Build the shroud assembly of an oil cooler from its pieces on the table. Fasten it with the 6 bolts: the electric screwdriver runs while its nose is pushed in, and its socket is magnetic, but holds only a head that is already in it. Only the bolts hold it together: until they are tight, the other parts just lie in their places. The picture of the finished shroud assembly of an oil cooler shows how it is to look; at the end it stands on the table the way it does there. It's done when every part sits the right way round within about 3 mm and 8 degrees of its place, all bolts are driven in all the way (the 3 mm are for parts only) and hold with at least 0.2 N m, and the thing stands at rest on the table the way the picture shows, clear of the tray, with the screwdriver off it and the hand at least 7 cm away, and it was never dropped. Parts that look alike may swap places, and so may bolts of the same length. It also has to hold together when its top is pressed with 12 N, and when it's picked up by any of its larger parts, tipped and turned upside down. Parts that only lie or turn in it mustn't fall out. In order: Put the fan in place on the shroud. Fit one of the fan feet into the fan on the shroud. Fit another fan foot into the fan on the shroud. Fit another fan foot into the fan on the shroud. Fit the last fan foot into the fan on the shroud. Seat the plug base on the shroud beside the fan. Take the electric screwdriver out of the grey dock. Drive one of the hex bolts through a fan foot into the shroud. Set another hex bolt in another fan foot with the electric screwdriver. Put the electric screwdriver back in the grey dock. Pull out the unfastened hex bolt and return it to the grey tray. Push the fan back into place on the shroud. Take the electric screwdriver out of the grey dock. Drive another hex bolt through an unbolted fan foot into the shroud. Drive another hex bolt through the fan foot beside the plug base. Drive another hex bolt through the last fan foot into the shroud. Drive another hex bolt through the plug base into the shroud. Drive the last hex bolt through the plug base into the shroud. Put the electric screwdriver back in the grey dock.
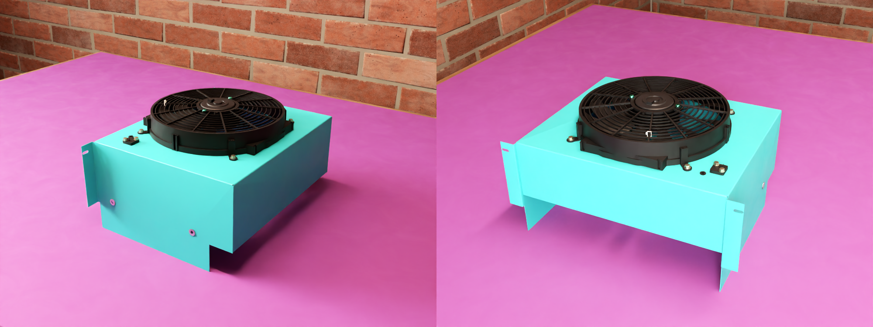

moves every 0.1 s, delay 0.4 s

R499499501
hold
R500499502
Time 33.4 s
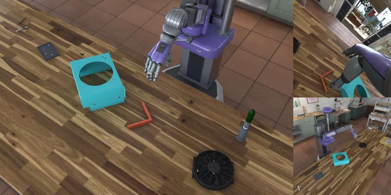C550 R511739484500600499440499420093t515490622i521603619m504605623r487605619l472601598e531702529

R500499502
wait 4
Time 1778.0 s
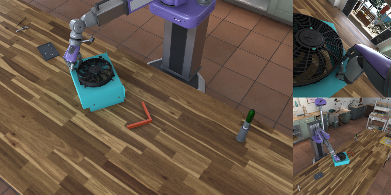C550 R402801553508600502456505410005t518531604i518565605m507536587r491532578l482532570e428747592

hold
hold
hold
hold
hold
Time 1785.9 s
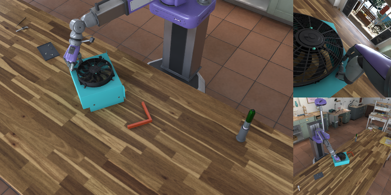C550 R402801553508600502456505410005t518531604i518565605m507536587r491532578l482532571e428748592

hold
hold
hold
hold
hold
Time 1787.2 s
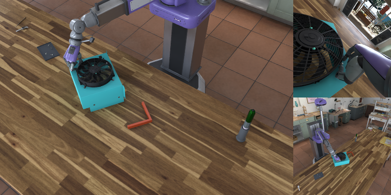C550 R402801553508600502456505410005t518531604i518565605m507536587r491532578l482532571e428748592

R500500501500506500500
hold
R500499501500501500500
hold
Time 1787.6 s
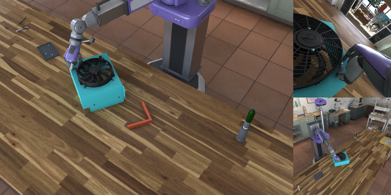C550 R402801553508600501451504413005t518531604i518565605m507536587r491532578l482532571e430748593

hold
hold
hold
hold
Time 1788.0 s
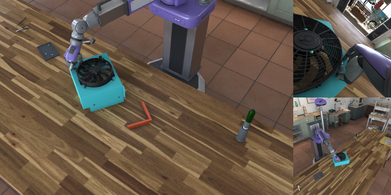C550 R402801553508600500447505415005t518531604i518565605m507536587r491532578l482532571e431748592

hold
R501500500
hold
hold
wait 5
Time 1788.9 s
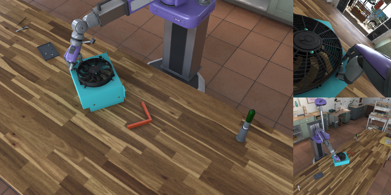C550 R402801553508600500447505415005t518531604i518565605m507536587r491532578l482532571e431748592

hold
hold
R500500501
hold
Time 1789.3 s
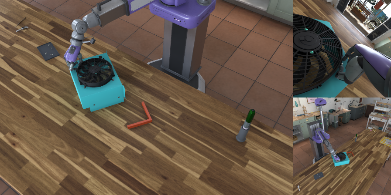C550 R402801553508600500447505415005t518531604i518565605m507536587r491532578l482532571e431748592

hold
hold
hold
hold
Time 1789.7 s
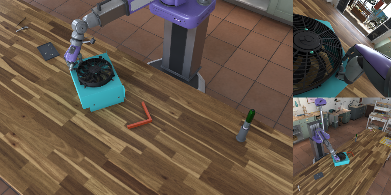C550 R402801553508600500447505415004t518531604i518564605m507536587r491532578l482532571e431748592

hold
hold
hold
hold
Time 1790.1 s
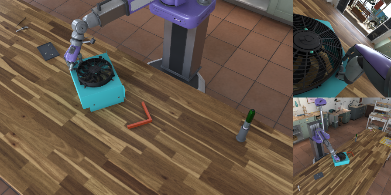C550 R402801553508600500447505415004t518531604i518564605m507536587r491532578l482532571e431748592

hold
hold
hold
hold
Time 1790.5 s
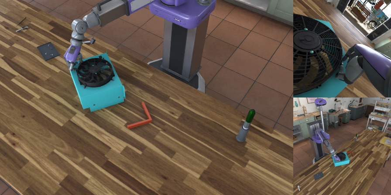C550 R402801553508600500447505415004t518531604i518564605m507536587r491532578l482532571e431748592

hold
hold
hold
hold
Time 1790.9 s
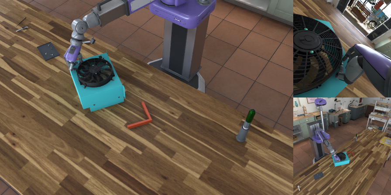C550 R402801553508600500447505415004t518531604i518564605m507536587r491532578l482532571e431748592

hold
hold
hold
hold
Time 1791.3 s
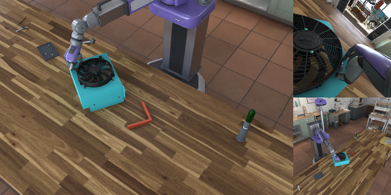C550 R402801553508600500447505415004t518531604i518564605m507536587r491532578l482532571e431748592

hold
Ri500500501
hold
hold
